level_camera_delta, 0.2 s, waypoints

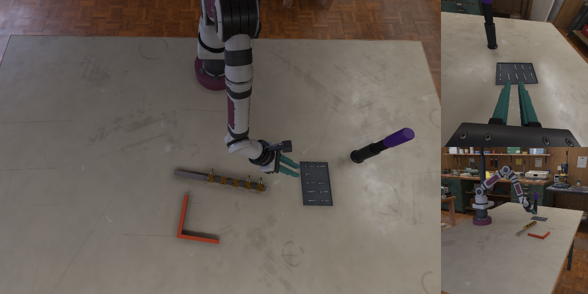R 238 697 147, 77 61 -17, -17 -5 -98, 16. Camera 781, 1 95 30, 100 -1 0

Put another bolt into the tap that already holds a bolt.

R542518502504487509500
